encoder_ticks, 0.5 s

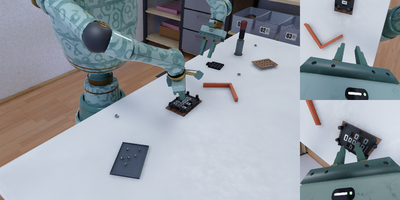R joints 84 10 -111 77 -95 49 12, 464 58 820, -5 44 -90, 58 -72 -39, 30. L joints 65 72 -75 108 -103 76 -83, 413 300 900, 0 -43 -90, -100 1 0, 32. Torso joints 336. Base. Camera 1016 -773 1446, -55 62 -55, 75 66 0
2999,2164,787,2926,969,2603,2187,30,2785,2871,1191,3276,880,2909,1103,32,336,0,0,2048

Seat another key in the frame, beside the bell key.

3072,2008,693,2869,885,2768,2581,30,2785,2871,1191,3276,880,2909,1103,32,336,0,0,2048
